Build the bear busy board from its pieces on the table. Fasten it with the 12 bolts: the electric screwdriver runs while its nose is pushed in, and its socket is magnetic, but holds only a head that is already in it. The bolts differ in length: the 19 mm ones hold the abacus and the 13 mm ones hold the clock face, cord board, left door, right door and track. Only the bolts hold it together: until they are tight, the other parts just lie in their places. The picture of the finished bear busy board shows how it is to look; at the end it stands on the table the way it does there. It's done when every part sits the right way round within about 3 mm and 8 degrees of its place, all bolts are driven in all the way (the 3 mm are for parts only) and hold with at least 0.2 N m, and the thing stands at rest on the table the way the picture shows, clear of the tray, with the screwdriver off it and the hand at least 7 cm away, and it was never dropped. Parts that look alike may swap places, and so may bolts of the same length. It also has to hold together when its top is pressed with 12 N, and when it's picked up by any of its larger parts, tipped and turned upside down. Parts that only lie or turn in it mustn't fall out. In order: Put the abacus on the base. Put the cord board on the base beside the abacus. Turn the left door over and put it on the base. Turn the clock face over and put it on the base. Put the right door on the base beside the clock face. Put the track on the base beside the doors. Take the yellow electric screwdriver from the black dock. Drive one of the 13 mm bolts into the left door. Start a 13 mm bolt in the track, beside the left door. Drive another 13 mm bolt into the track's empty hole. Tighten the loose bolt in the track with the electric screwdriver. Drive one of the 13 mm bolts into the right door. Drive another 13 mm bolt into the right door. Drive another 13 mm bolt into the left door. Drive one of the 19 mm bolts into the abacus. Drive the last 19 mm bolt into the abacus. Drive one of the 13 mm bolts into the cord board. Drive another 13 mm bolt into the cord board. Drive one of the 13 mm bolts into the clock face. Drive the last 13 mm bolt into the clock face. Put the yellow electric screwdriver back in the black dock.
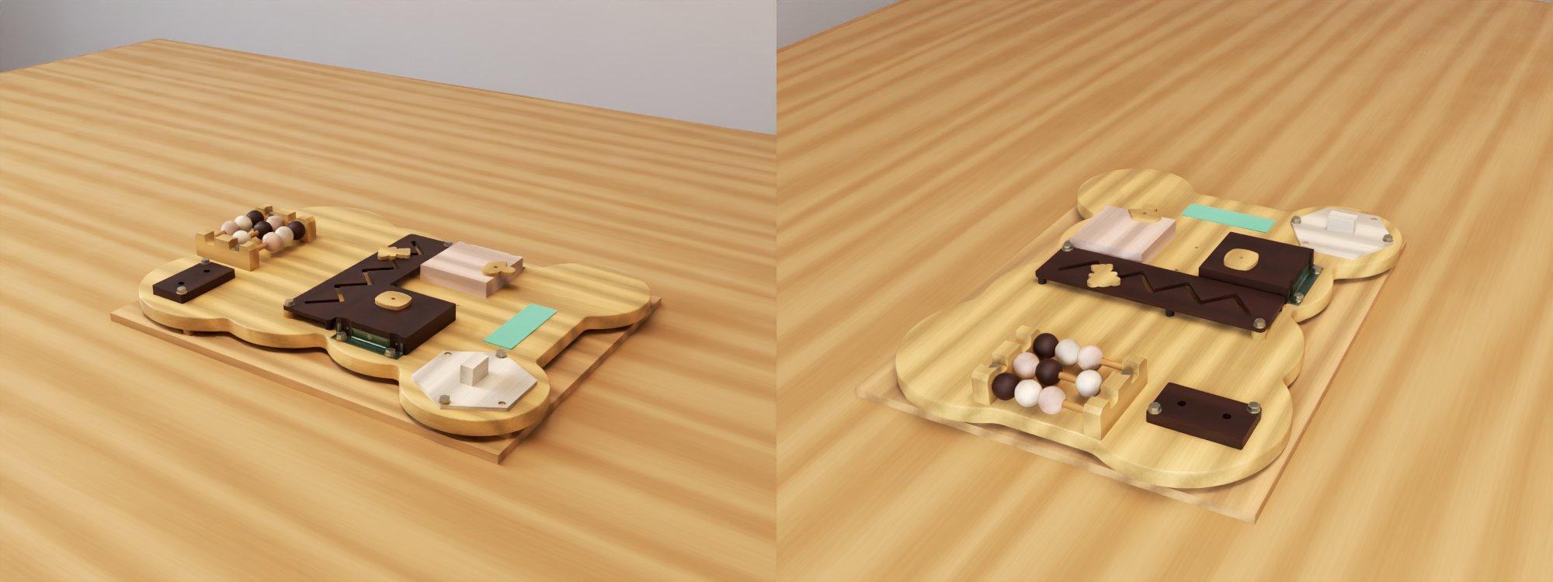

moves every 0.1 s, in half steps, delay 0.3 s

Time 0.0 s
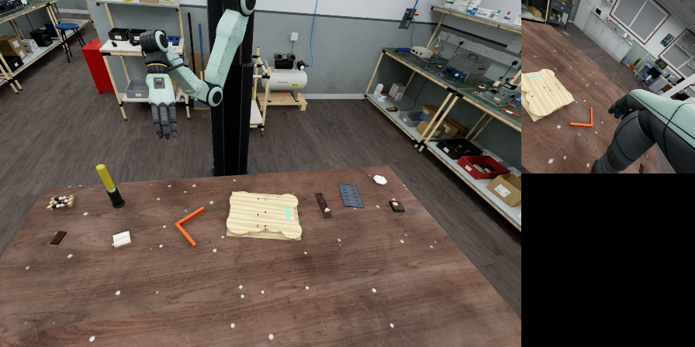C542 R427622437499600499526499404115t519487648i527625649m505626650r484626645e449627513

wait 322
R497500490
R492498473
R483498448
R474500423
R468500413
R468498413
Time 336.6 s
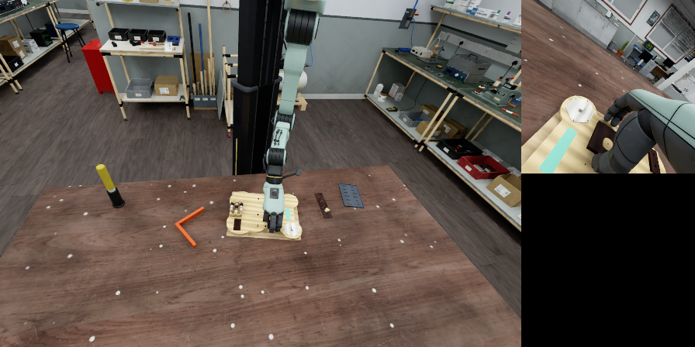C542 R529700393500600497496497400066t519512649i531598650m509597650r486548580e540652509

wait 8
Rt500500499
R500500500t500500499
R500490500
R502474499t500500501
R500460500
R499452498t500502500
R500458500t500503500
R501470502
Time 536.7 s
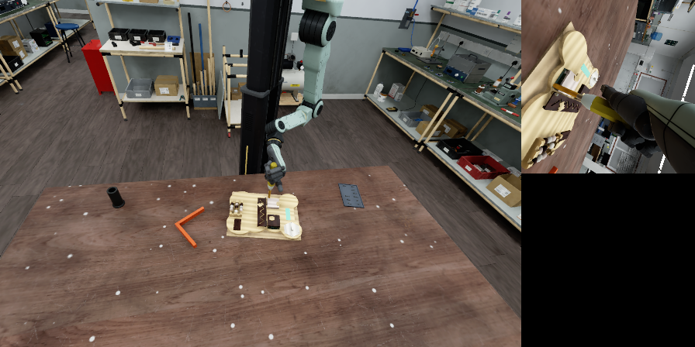C542 R513671415436539433575510434000t580615595i528541586m506539569r484537560e578645539

R503494501
R501492502
hold
R500498500
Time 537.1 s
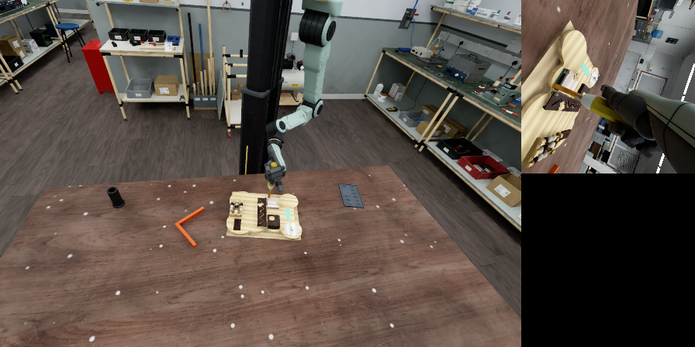C542 R513671415435539434573509433000t580615595i528541586m506539569r484537560e578645540

hold
hold
hold
hold
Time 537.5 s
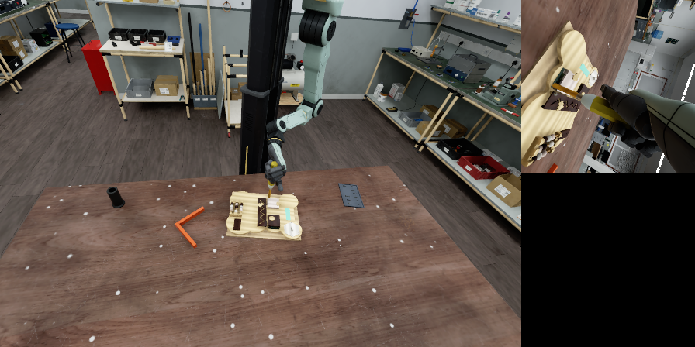C542 R513670415435538434573510433000t580615595i528541586m506539569r484537560e578645540

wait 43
R501490502
R501474502
R511462499504498500500
R529458495511494503500
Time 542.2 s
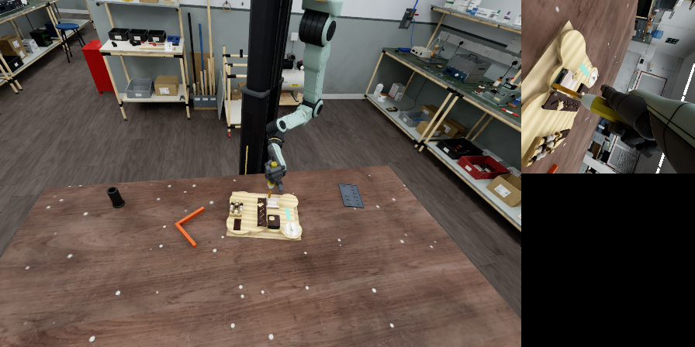C542 R513670415435539434574510433000t580615595i528541586m506539569r484537560e578645540

R550462491516490505500
R567474486523488504500
R575484484524486503500
R578486484525484504500
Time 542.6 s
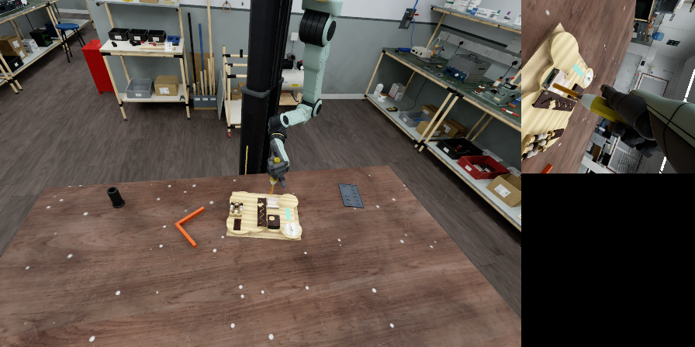C542 R518662415436541434575514436000t580615595i528541586m506539569r484537560e574646541

R580484483525484504500
R585492488525482504500
R591502496525478504500
R595514507524474507500
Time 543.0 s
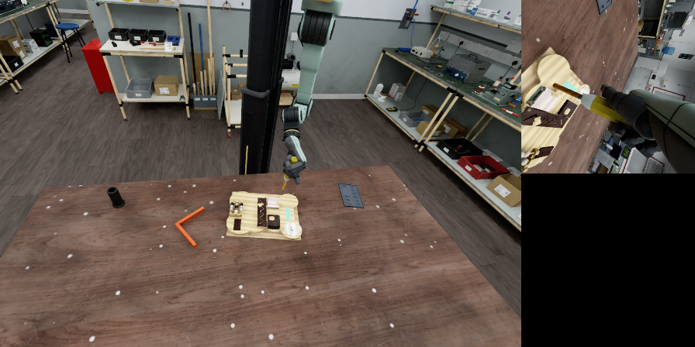C542 R535658411441550436581529448000t580615595i528541586m506539569r484537560e562649537

R595524519523470508500
R595530523520470507500
R595532523520470507500
R594530521520468507500
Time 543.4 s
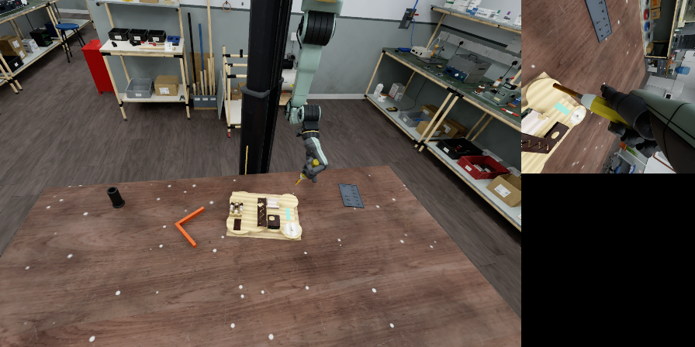C542 R555660411449557436585541468000t580615595i528541586m506539569r484537560e555650529

R592530522520468507500
R594532526522470506500
R594532526522470506500
R594530526520468507500
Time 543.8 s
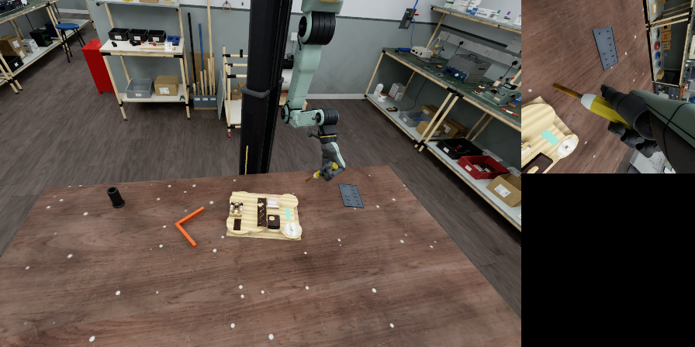C542 R576667416458562434586551494000t580615595i528541586m506539569r484537560e551651523

R593532524520468507500
R594532521523470508500
R595532519523470508500
R593532520520468507500
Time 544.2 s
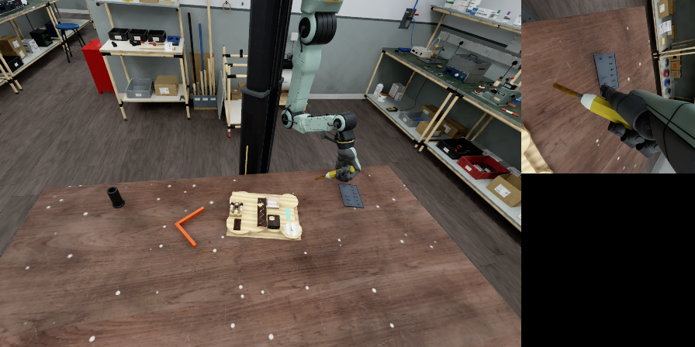C542 R598674421468569435580556520000t580615595i528541586m506539569r484537560e554652514

R592534522522468506500
R592534522523470508500
R594532521521470509500
R595530519520470507500
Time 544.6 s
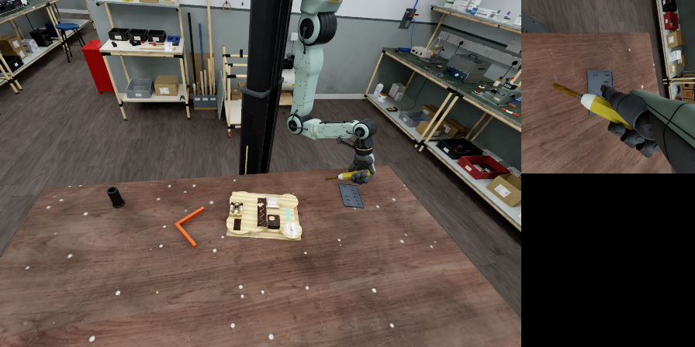C542 R619682426477575439568558545000t580615595i528541586m506539569r484537560e564651502

R593528520522470506500
R593526520523468508500
R594526521521470509500
R591526521520472507500
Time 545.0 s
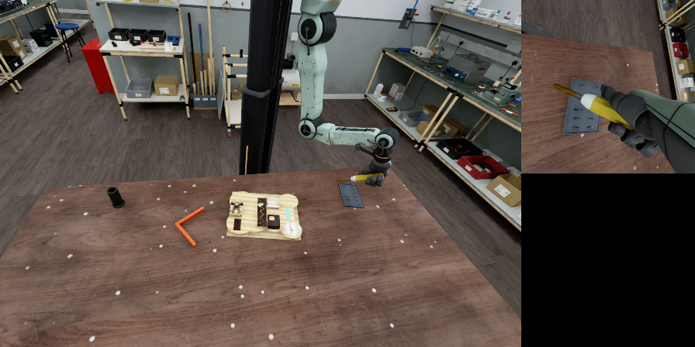C542 R640689431483582445552555566000t580615595i528541586m506539569r484537560e578648492

R584524520519474506500
R576522518516476505500
R562526514515478503500
R544530510513484502500
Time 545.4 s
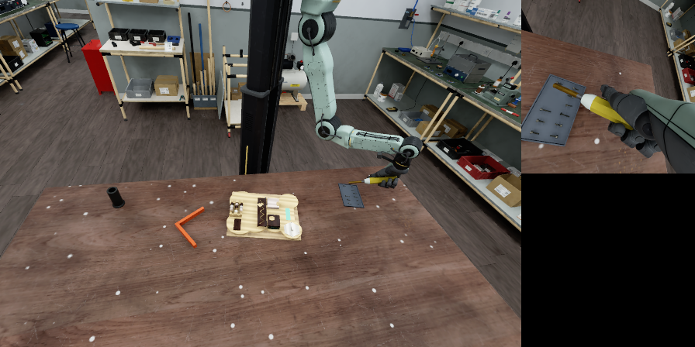C542 R661696435487588454531548582000t580615595i528541586m506539569r484537560e596640483

R523532505507492501500
R505528502
R498514501
hold
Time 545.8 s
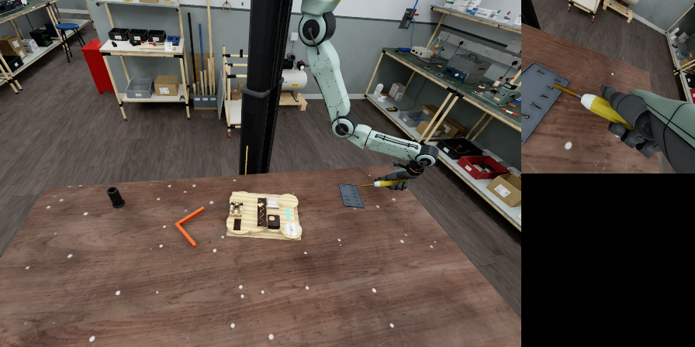C542 R674703438490591460518541589000t580615595i528541586m506539569r484537560e607632479

hold
hold
hold
R500498500501500502500
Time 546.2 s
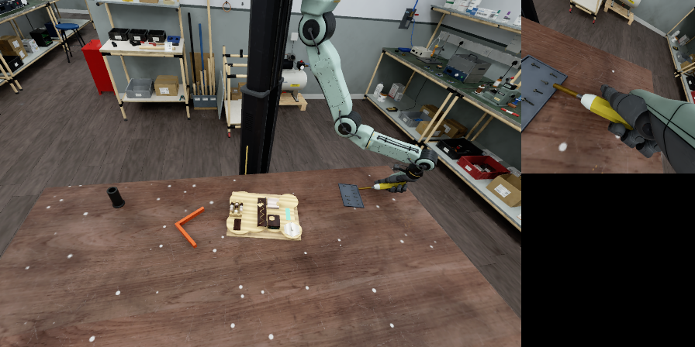C542 R674706438490591460518541590000t580615595i528541586m506539569r484537560e607633479

hold
hold
hold
R498498501
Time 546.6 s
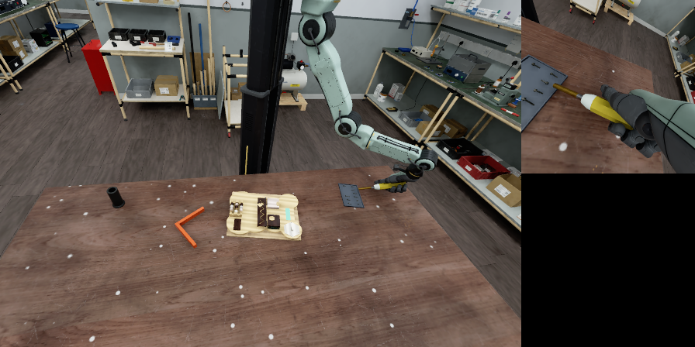C542 R674706438490591460517541590000t580615595i528541586m506539569r484537560e607632478

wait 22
R496502502501498502500
R492506502
R490508503
R489508501
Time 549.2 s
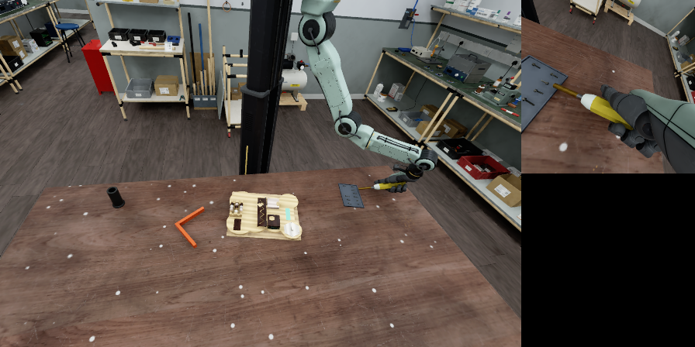C542 R674706438490591460517541590000t580615595i528541586m506539569r484537560e607632478

R491506500
R494504501
R494504501
R494502501
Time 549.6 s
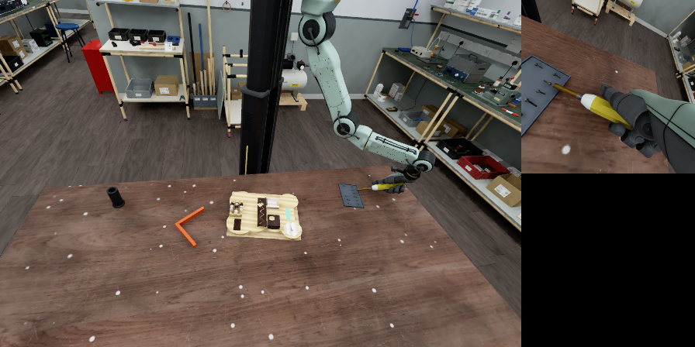C542 R671708439490591461516541590000t580615595i528541586m506539569r484537560e605634479

R494500501
R494500501
R494500501
R494498501
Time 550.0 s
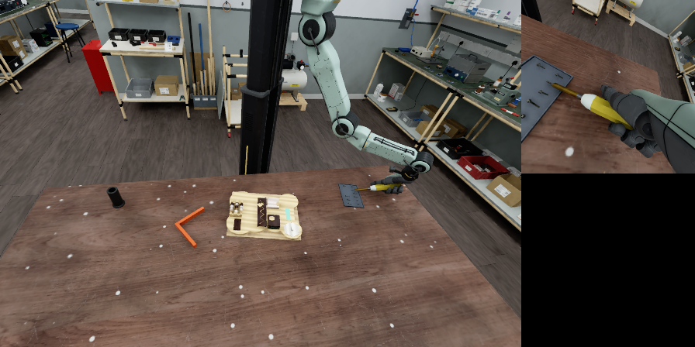C542 R670709439490591461516541590000t580615595i528541585m506539569r484537560e605634479

hold
hold
hold
hold
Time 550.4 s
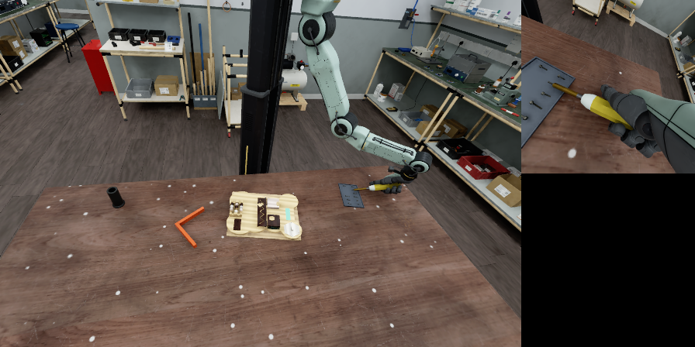C542 R669709439489591461516541590000t580615595i528541585m506539569r484537560e603635480

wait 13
R496498500
R492498502500498500500
R490500503
R490500503
R486498503502498499500
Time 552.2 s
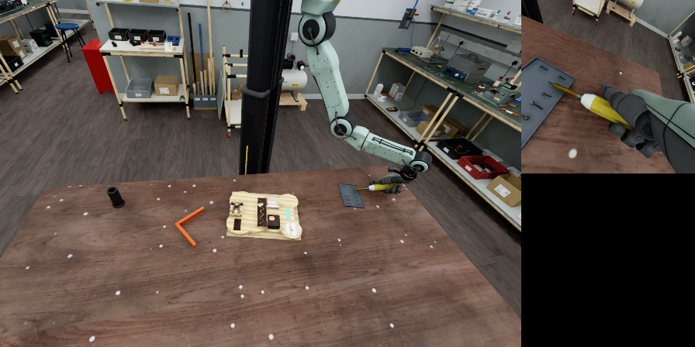C542 R668709439489591461516541590000t580615595i528541585m506539569r484537560e603636480

R482498505
R481498506499498498500
R481498506
R481500506500498500500
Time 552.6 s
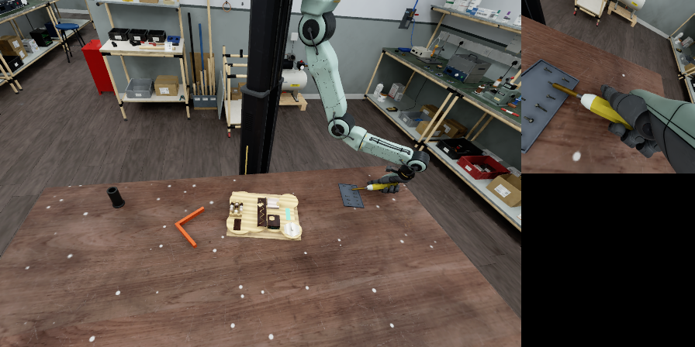C542 R666709440490592461515540590000t580615595i528541585m506539569r484537560e600637482

R481500506
R480500504500498500500
R483500502500498500500
R486500503
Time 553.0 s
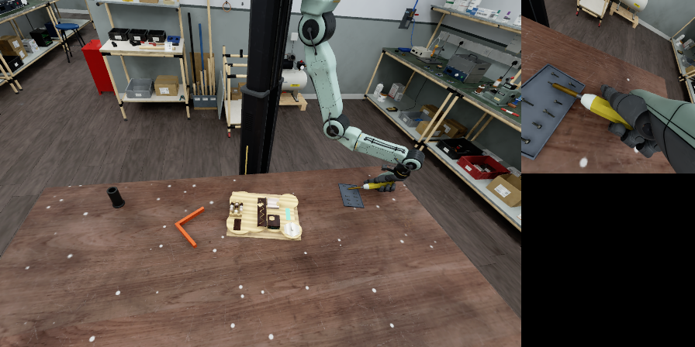C542 R661709441491591460514541590000t580615595i528541585m506539569r484537560e596640484

R488500502
R491500500
R494500501
R494500501
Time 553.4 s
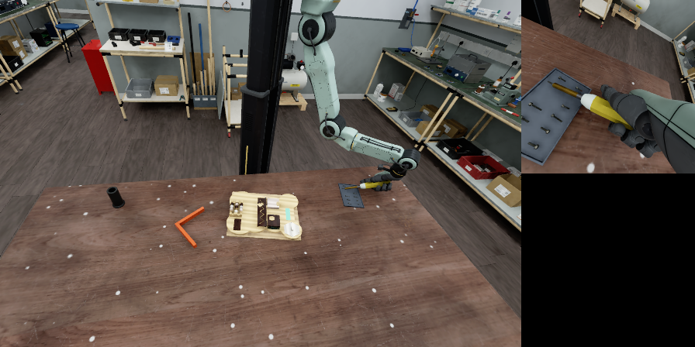C542 R658709442491591460513541590000t580615595i528541585m506539569r484537560e593642485

R496498500
hold
hold
hold
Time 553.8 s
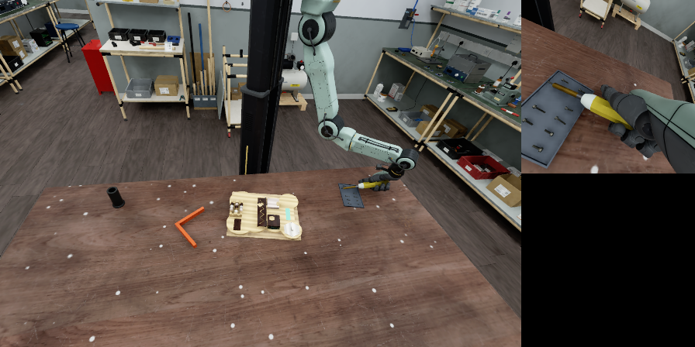C542 R656709442491591460513541590000t580615595i528541585m506539569r484537560e592642486

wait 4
R498498501
R497498504500498500500
R498496505
R497496504502498499500
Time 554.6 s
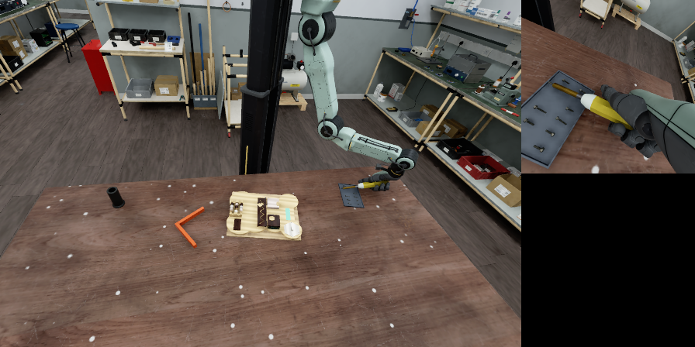C542 R656709442491591460513541590000t580615595i528541585m506539569r484537560e592642486

R498496501
R498496501
hold
hold
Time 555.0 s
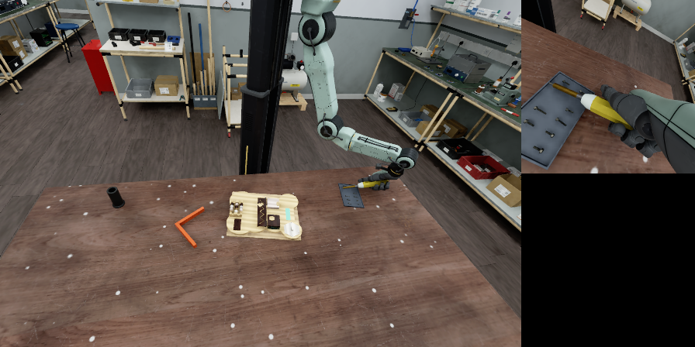C542 R656708443492591460511540591000t580615595i528541585m506539569r484537560e592642486

R500500500
hold
R502500499
R506496499
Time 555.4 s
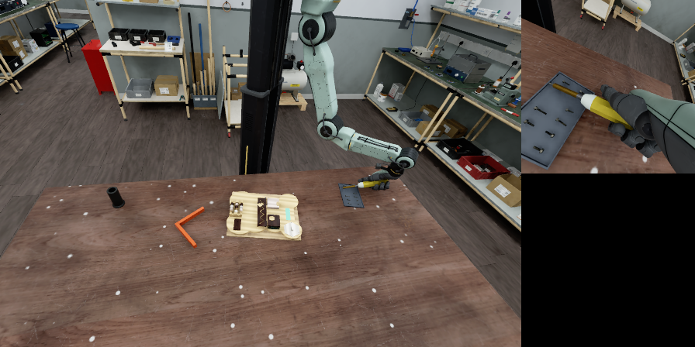C542 R656708443492591460512540591000t580615595i528541585m506539569r484537560e592643486

R509492500
R512490500
R512488500
R513486499
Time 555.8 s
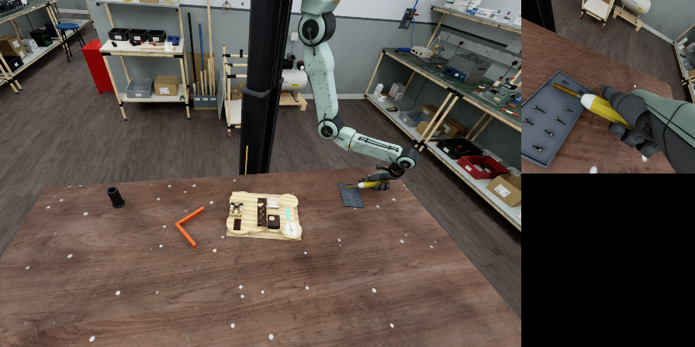C542 R657708443492591460512540591000t580615595i528541585m506539569r484537560e592642486

R513488499500500500500
R509494500
R503498501
hold
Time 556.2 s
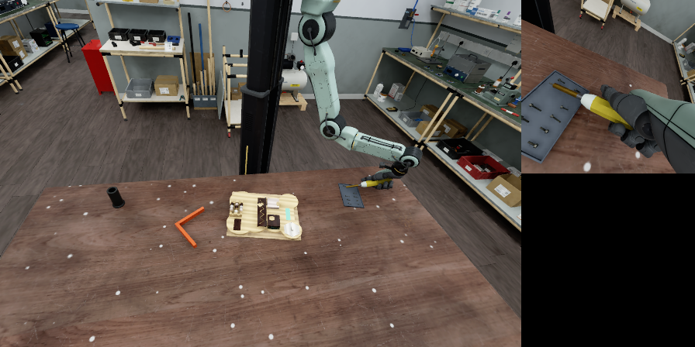C542 R660706443492591460512541591000t580615595i528541585m506539569r484537560e595641485

hold
hold
hold
hold
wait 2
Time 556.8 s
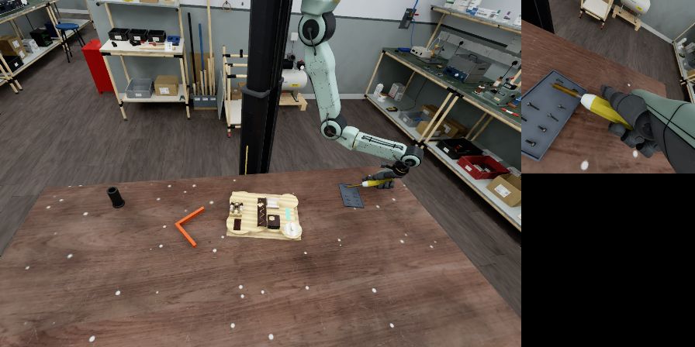C542 R660706443492591460512541591000t580615595i528541585m506539569r484537560e595641485

hold
hold
hold
hold
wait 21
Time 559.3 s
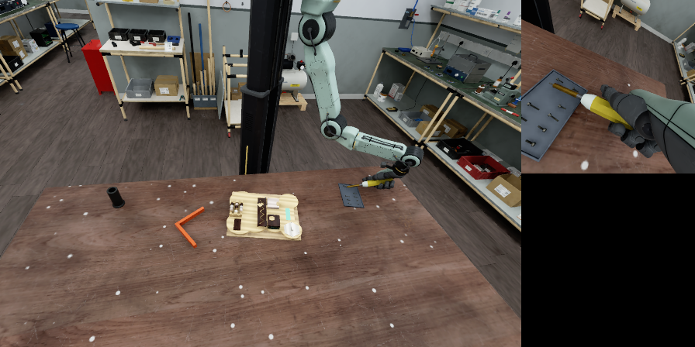C542 R660706443492591460512541591000t580615595i528541585m506539569r484537560e595641485

hold
hold
hold
hold
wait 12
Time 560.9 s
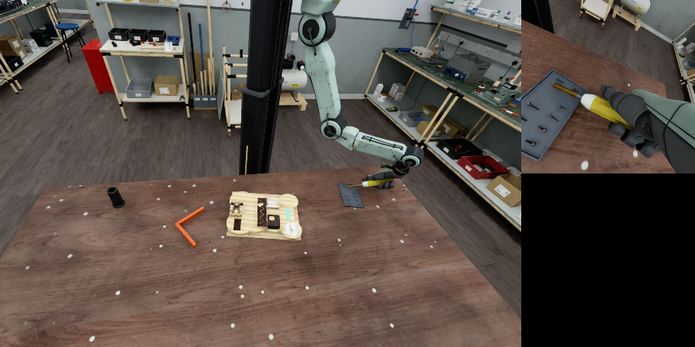C542 R660706443492591460512541591000t580615595i528541585m506539569r484537560e595641485

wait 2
R498496501
R498482501
R495466498500502500500
R470460487497506495500
R442462473494510489500
R423464460494514485500
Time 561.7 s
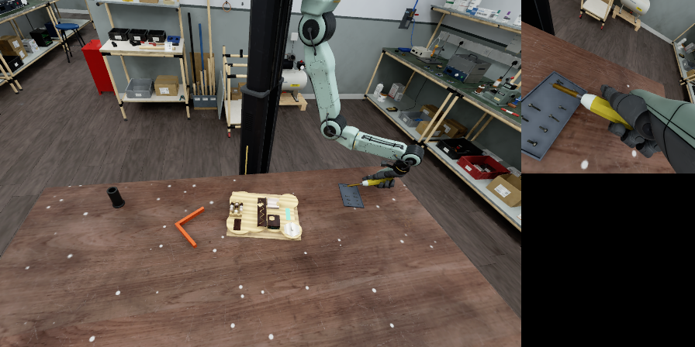C542 R660702442493591460512541590000t580615595i528541585m506539569r484537560e594641485

R415466453493516483500
R415466453491516484500
R416464455491516484500
R414462456491518484500
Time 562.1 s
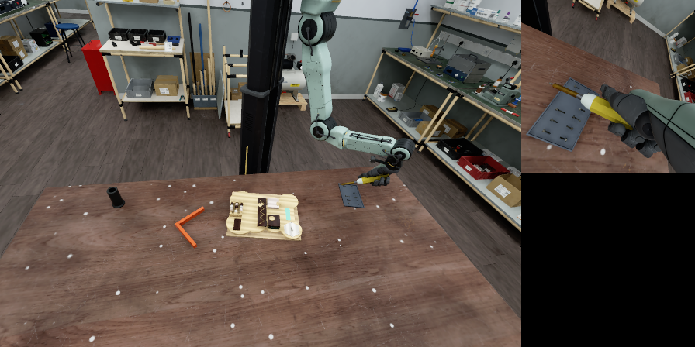C542 R644694434499590456526543587000t580615595i528541585m506539569r484537560e580647488

R414462456491518484500
R413464454491516484500
R413464454491516484500
R411464455492518486500
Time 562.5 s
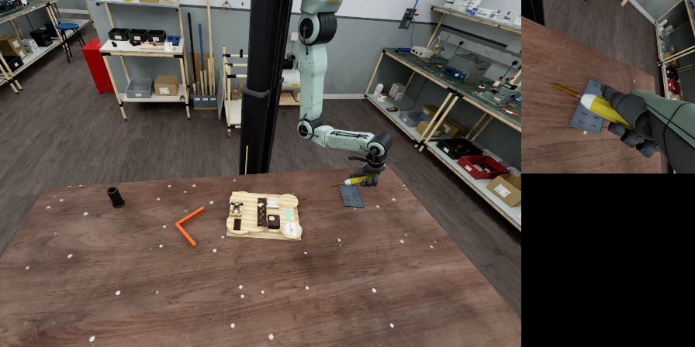C542 R625685424506586450543543579000t580615595i528541585m506539569r484537560e568650493

R411464455492518486500
R411464455491516484500
R411464455491516484500
R411462455491518484500
